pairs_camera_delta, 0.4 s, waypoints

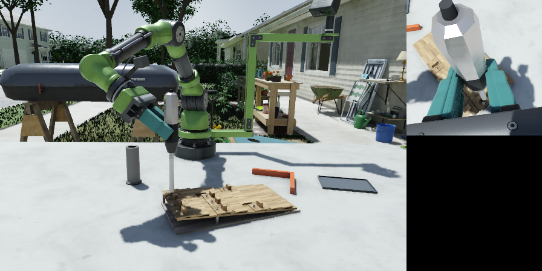R -78 -12 674, 77 64 -2, -22 23 -95, 30. Camera 359, 1 -97 -24

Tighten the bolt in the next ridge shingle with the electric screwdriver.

position x=-4 y=+9 z=-2 rotation rx=+3.0 ry=-0.1 rz=+0.7 grip=-29
